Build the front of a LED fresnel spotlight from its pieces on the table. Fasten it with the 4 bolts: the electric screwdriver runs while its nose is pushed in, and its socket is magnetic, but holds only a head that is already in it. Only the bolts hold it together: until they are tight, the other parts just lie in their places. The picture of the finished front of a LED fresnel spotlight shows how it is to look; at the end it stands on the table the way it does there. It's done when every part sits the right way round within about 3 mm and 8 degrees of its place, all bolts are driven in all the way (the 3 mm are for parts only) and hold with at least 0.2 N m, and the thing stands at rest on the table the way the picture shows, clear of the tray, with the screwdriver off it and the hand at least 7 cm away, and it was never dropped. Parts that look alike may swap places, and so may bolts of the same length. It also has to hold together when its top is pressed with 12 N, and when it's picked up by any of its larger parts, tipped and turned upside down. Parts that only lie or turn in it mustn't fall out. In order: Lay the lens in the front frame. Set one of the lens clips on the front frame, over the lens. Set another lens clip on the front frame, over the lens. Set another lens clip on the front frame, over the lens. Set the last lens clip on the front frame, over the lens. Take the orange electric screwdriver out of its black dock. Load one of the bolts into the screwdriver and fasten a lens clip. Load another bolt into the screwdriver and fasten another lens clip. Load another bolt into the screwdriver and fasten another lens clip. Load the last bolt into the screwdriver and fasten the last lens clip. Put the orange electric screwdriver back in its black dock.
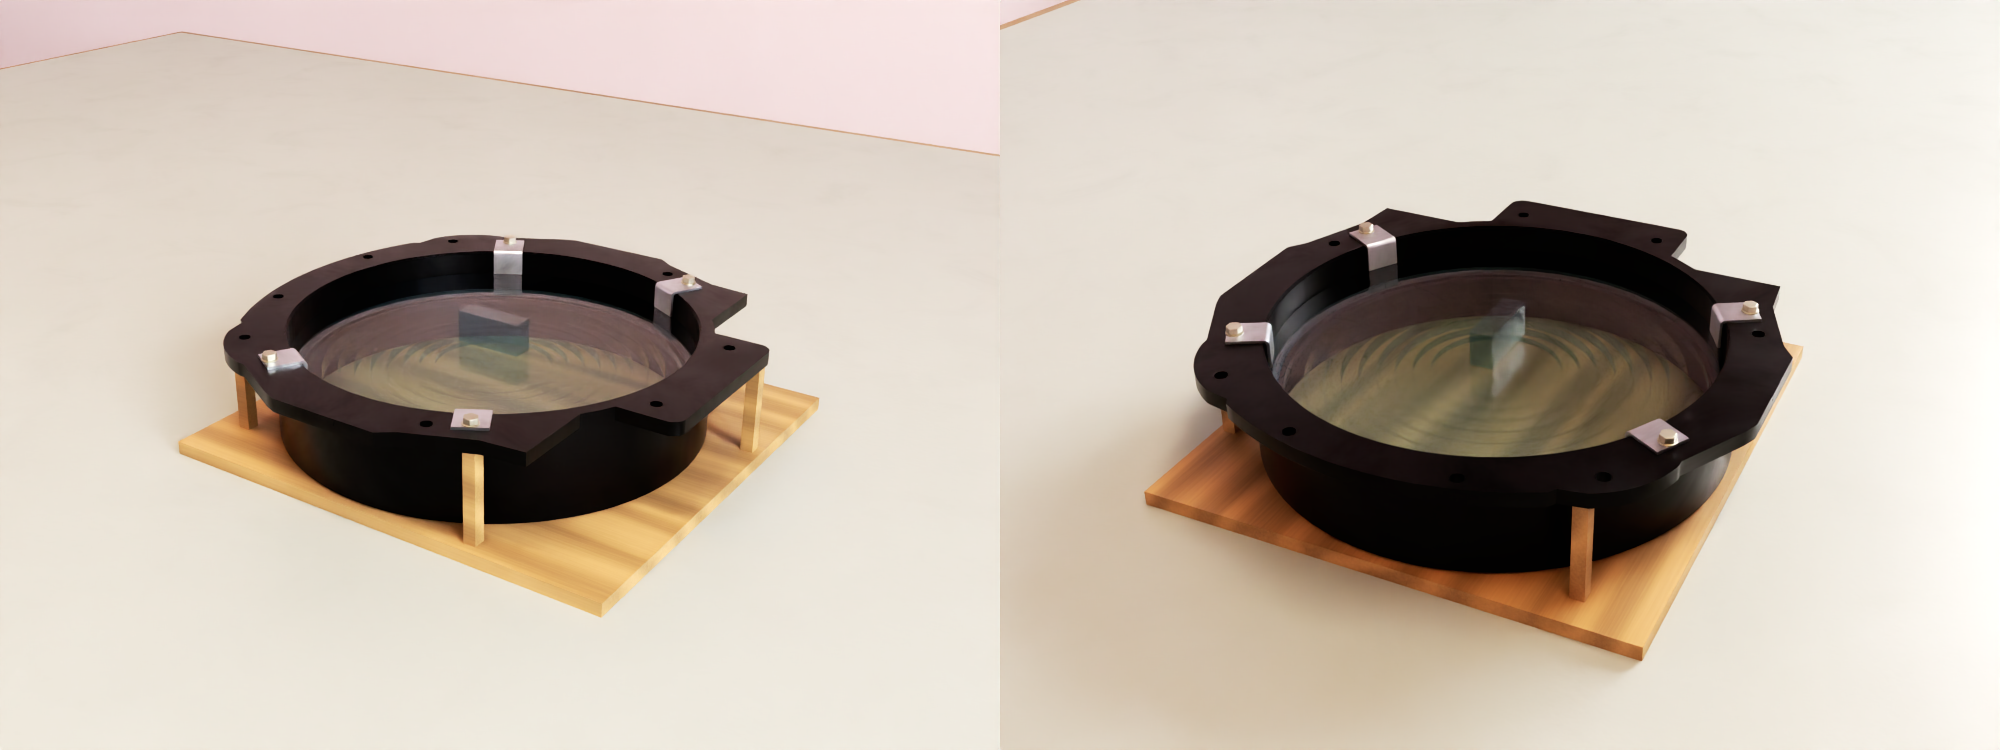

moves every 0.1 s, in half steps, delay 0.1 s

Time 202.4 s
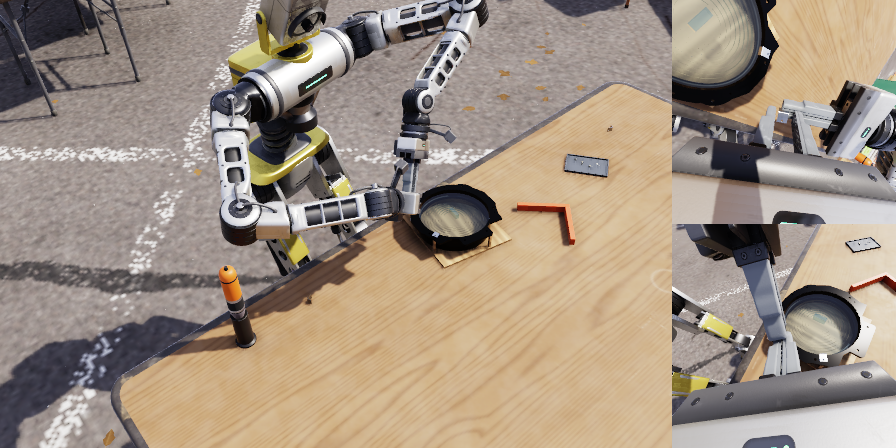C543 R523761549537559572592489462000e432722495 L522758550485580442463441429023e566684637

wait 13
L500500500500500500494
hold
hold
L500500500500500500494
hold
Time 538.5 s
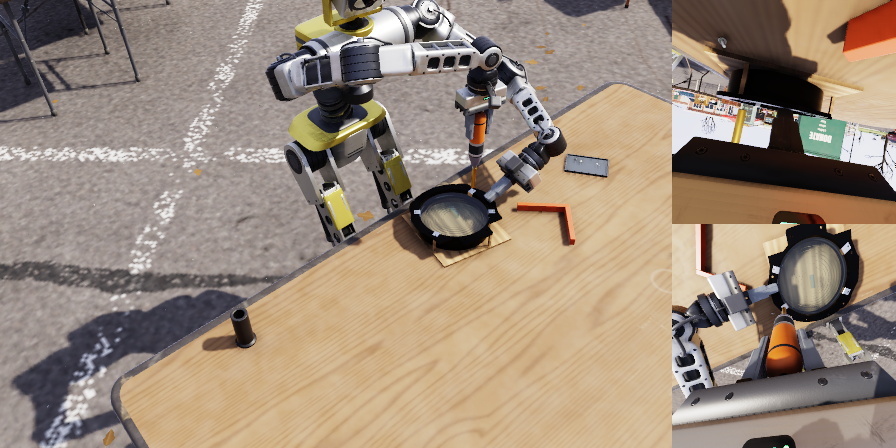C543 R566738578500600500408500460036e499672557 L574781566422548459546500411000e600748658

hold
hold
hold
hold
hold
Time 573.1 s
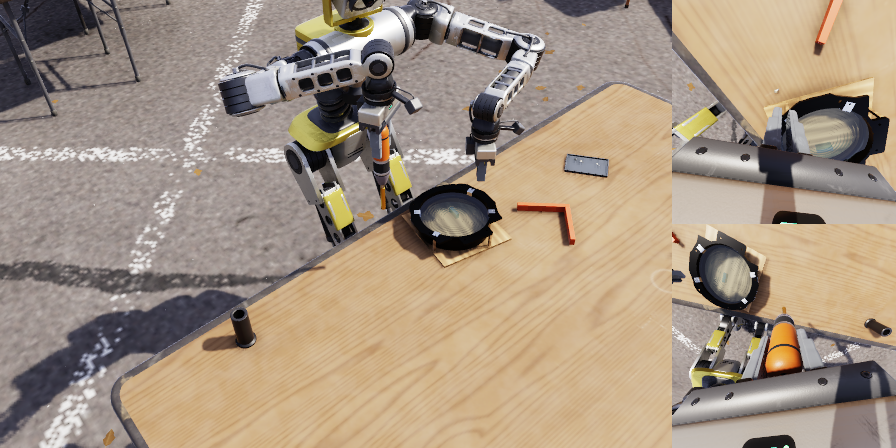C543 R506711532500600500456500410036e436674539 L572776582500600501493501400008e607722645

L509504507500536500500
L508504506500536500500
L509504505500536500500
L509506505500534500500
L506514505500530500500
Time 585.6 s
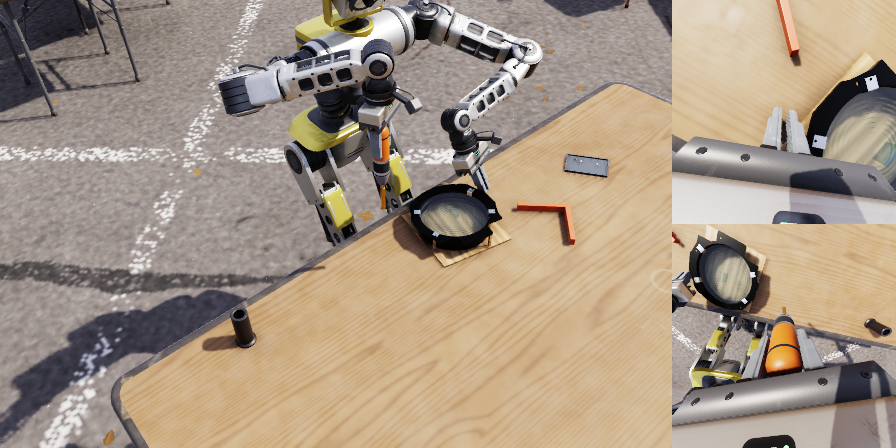C543 R506711532500600500456500410036e436674539 L576790585539589474444500417008e606728648

L502520501
L500518500
L500514500500500500500
L500510500
L500506500
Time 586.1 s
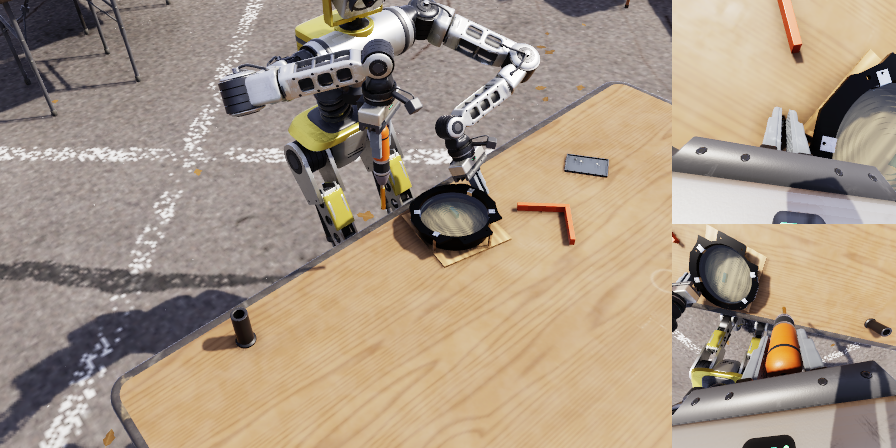C543 R506711532500600500456500410036e436674539 L576794585542586472444500417008e605731647

hold
hold
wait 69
L500500500500500500497
hold
L500500500500500500497
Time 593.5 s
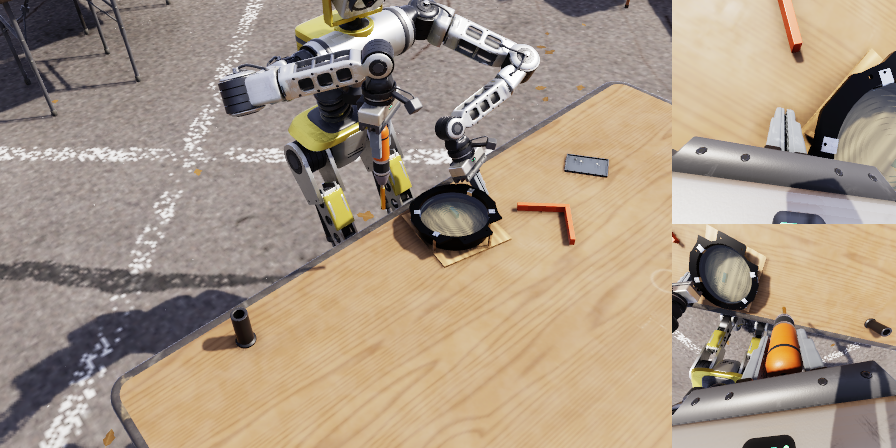C543 R506711532500600500456500410036e436674539 L576795585543586472444500417002e605731647

hold
hold
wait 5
L500496500
L500486503
L502474501
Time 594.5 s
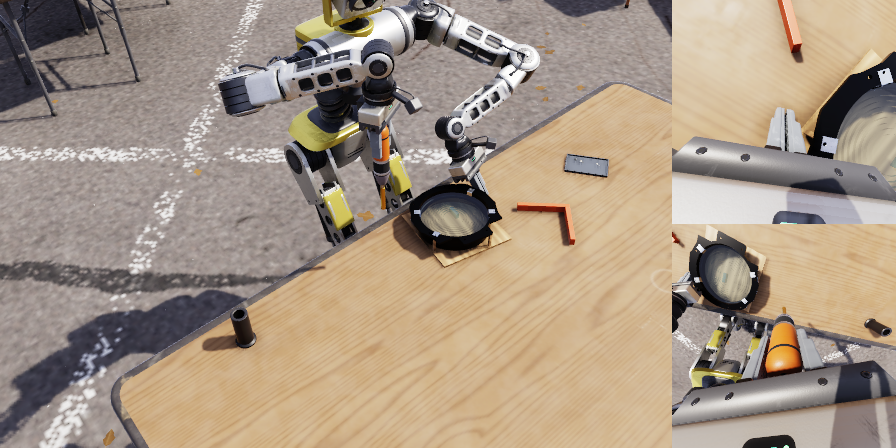C543 R506711532500600500456500410036e436674539 L576794585542586472444500417002e605731647

L500466500
L500462500
L500458500
L500458500
L500460500
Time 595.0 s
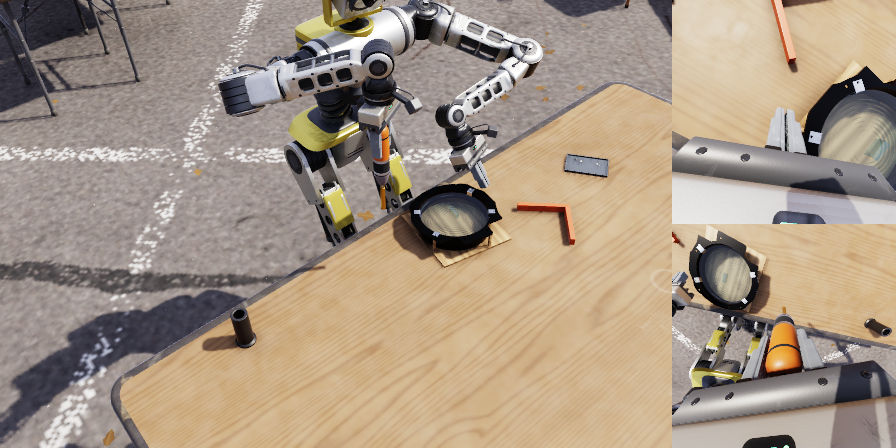C543 R506711532500600500456500410036e436674539 L576784585542586472444500417002e607727647

L500466500
L500474500
L500484500
hold
hold
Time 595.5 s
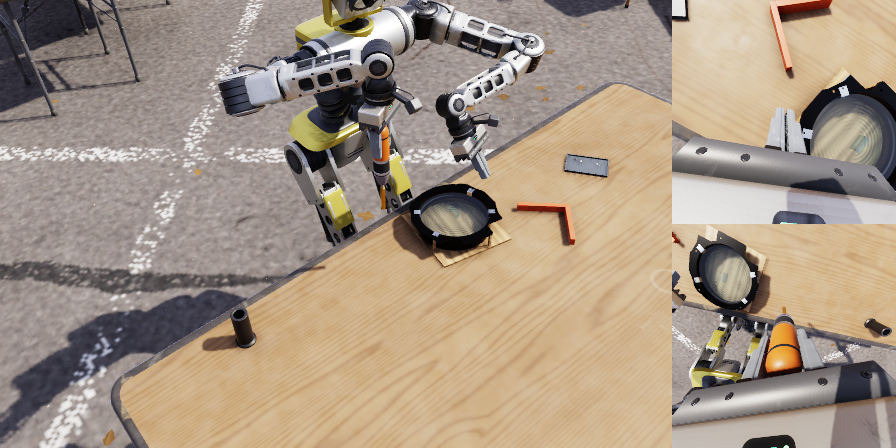C543 R506711532500600500456500410036e436674539 L576777585543586472444500417002e608723647

hold
hold
L500500500
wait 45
R503494502 L500496500
R506490505 L500488500499498502500
R518488516500498500500e514486505 L501480496492494504500
R534490531500494500500 L503476490485490506500
R550496544500492500500 L504474485479486511500
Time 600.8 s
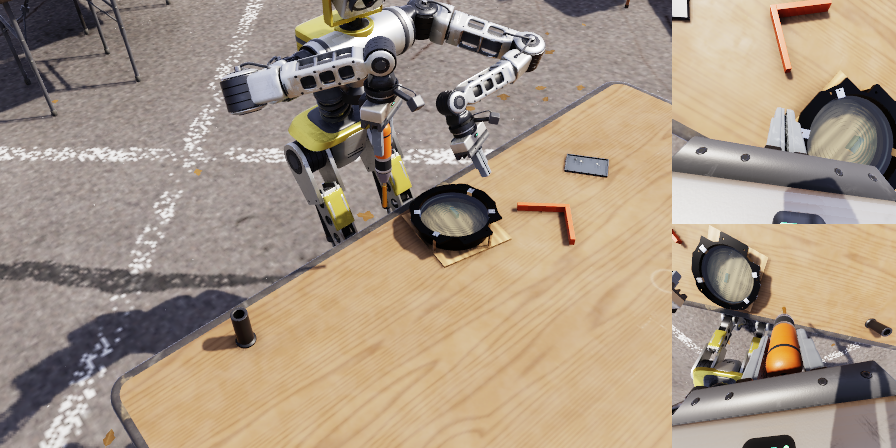C543 R508710533500600501456501410036e438672539 L576775584542586471446498416002e608723647

R559504551500490500500 L504476482475484516500
R563508552500488500500 L503478480472482516500
R568508553500488500500e562482508 L503478480472482516500
R571510553500490500500 L503478480472482519500
R575508551498490499500 L503478480472482519500
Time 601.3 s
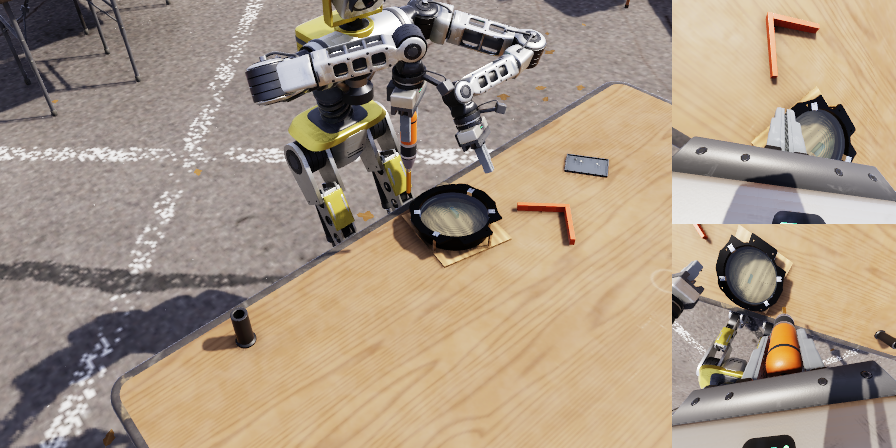C543 R524711547500600501465500406036e453668540 L577768579536583457461471412002e610723652

R577506550500488497500 L503478480474482520500
R580504550501488498500 L502478478476484522500
R577502550500488500500 L500478477476484522500
R574502548500490500500 L499480479476484522500
R560502540498492499500e559496531 L500478480474484523500
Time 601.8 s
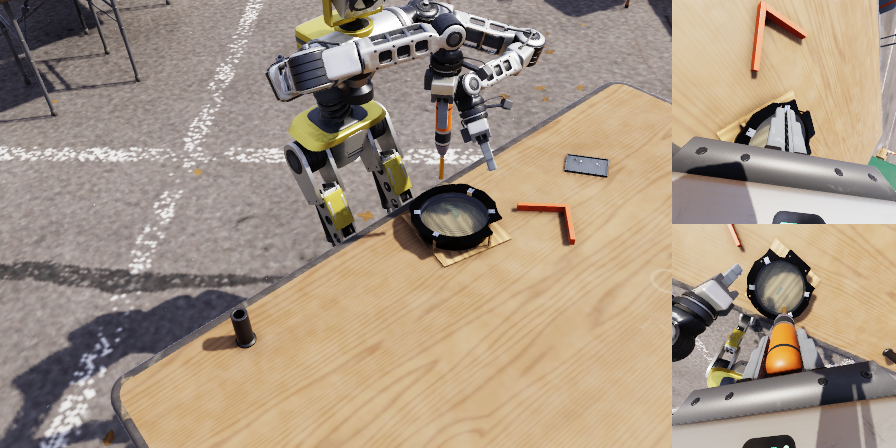C543 R545714560500600500476500403036e475667545 L578762573529577443484445418002e610725657

R540500526498494499500 L499478479476486524500
R520498513500496500500 L497480478478486526500
R506498505 L496480476478486526500
L493480477476486527500
L490484477478486528500
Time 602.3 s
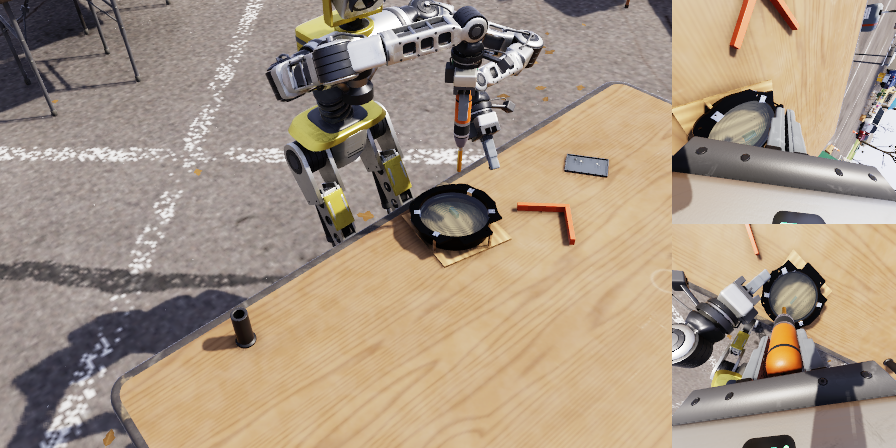C543 R555714567500600500480500402036e485666550 L577757567521569431510428432002e610729661

L486490479481488528500
L481496482481490528500
L480500487479490530500
L479508491481490531500
L478512496481490531500
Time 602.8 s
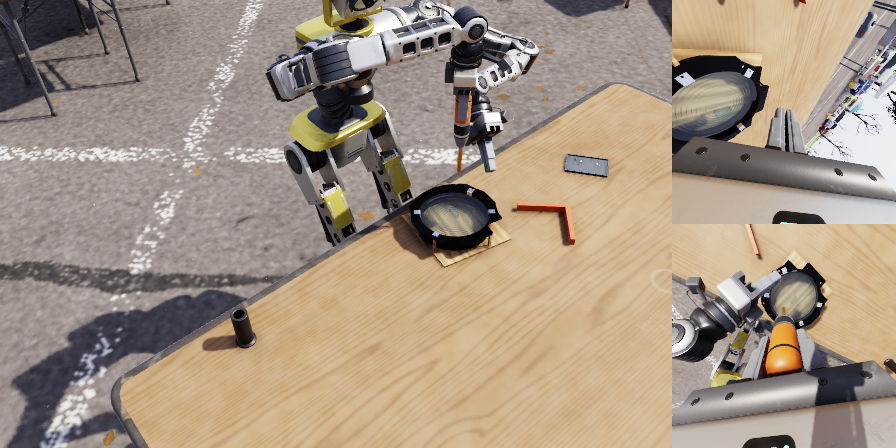C543 R555714567500600500480500402036e485666550 L573755562512559420538423449002e608735664

L477514497482492529500
L479514501484492531500
L480516502484492533500
L479516504484494533500e463556535
L480516502484496531500e439580539
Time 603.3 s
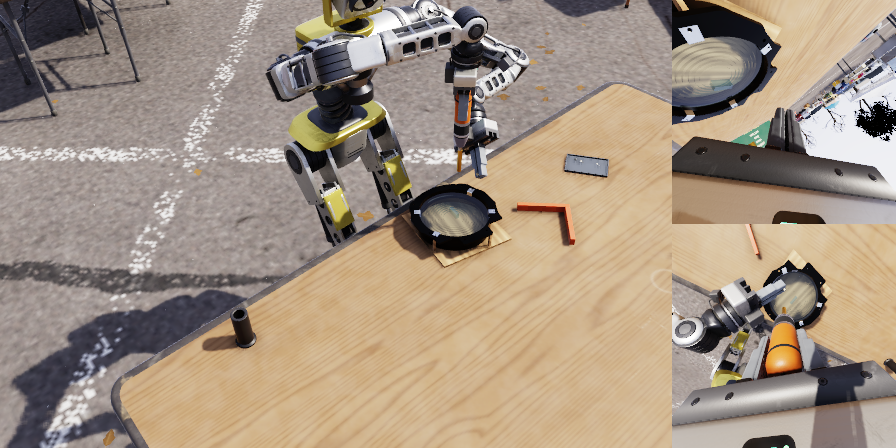C543 R555714567500600500480500402036e485666550 L567758561503548412564432465002e603745670

L482516504487496530500e432580538
L484518505487494533500e439562536
L484518505486496535500e445548535
L482518506486498535500e442542536
L482516506489498534500e439540533
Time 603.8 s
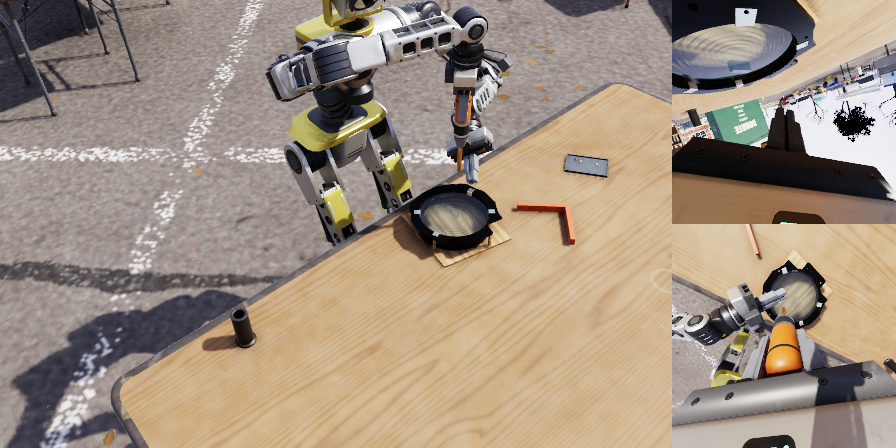C543 R555714567500600500480500402036e485666550 L562763562494535406584451476002e588763680

L482516506489498534500e439534529
L484518508489500534500e445528528
L484518511489502534500e456518527
L483516509490502535500
L484516508491502534500
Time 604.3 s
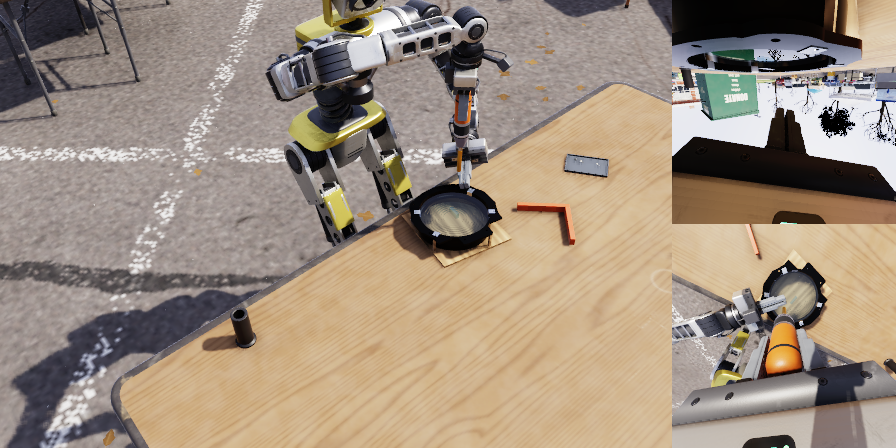C543 R555714567500600500480500402036e485666550 L558767565485520403596479480002e573771688

L487514507493504528500
L491510505494504521500
L493506502497502513500
hold
hold
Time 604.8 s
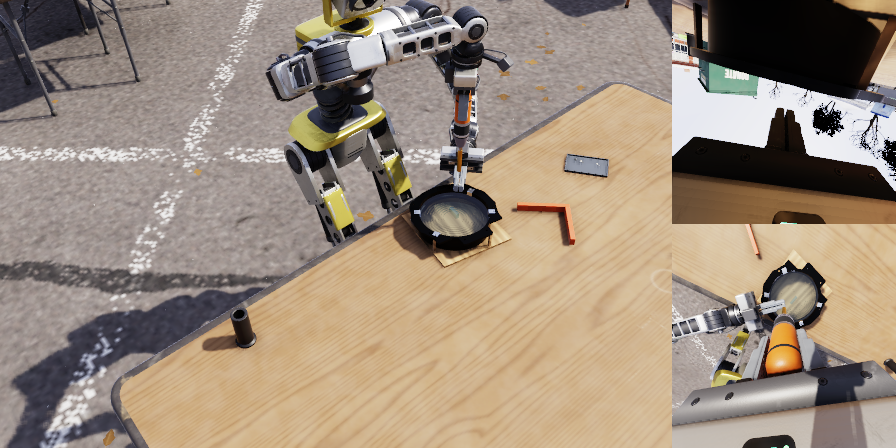C543 R555714567500600500480500402036e485666550 L555771566479510403598501479002e574769691

hold
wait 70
R500504500
R502514501
R502524501
R500530500
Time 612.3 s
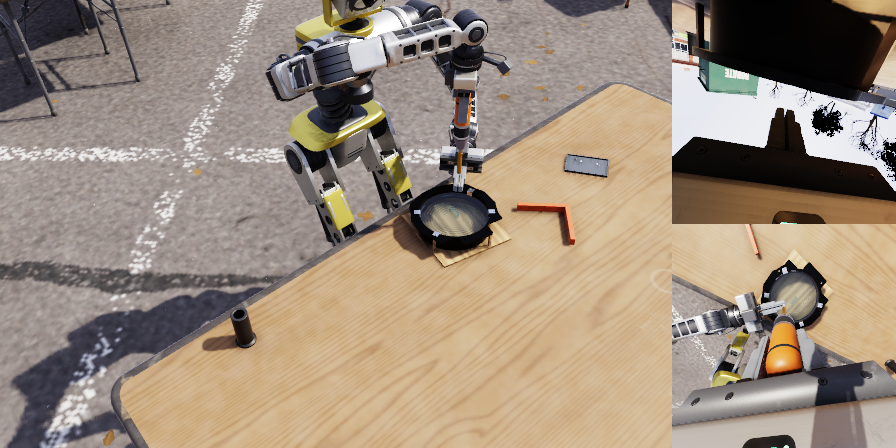C543 R555717567500600500480500402036e485667550 L555771566479511403598501479002e574769691

R500528500
R500522500
R500514500
R500508500
hold
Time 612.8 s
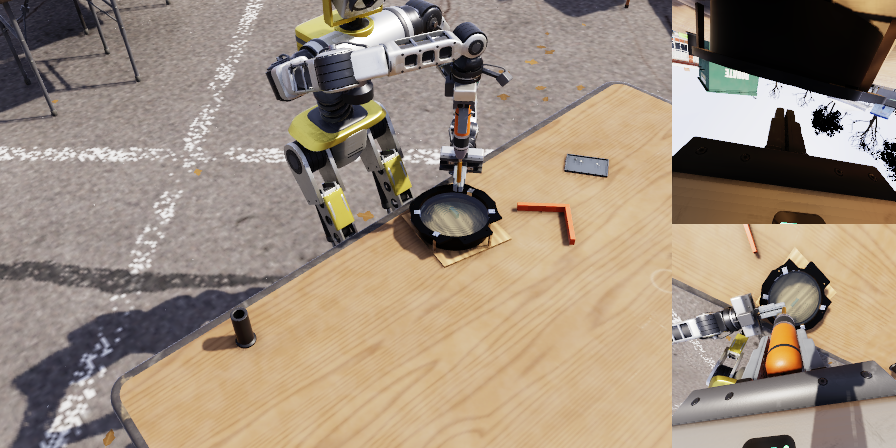C543 R555724567500600500480500402036e485670548 L555771566479511403598501479002e574769691

hold
hold
hold
hold
hold
hold
hold
R500498500
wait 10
R500502500
R500506500
R500506500
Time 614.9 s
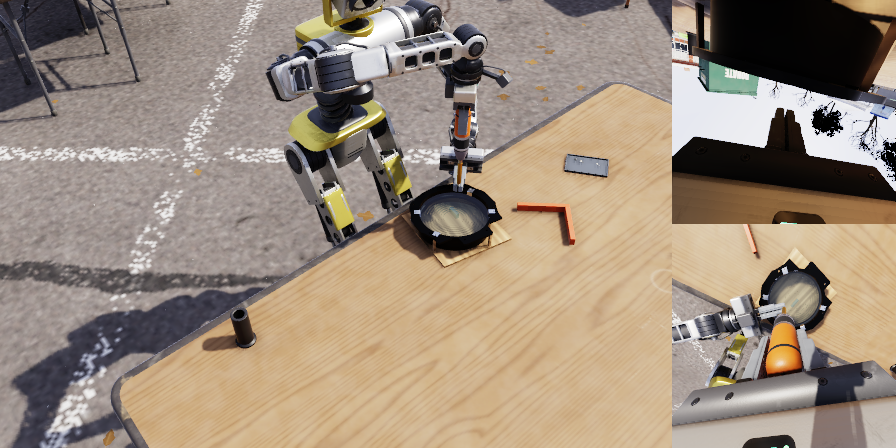C543 R555725567500600500480500402036e486670548 L555771566479511403598501479002e574769691

R499504502501490498500
R499504502501452498500
R499502502500412500500 L500496500
R500502500500396500500e503518492
R500502500500394500500
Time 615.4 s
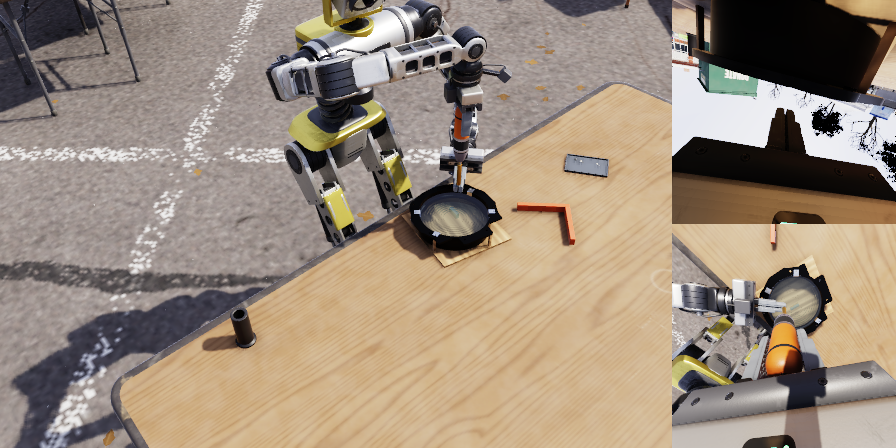C543 R555725567500600500525500403036e486673546 L555771566479511403598501479001e574769691

R500500500501394498500
R498502499501394498500 L500496500497500500500
R499502502500394500500
R499500502500412500500
R500498500500488500500e500498500
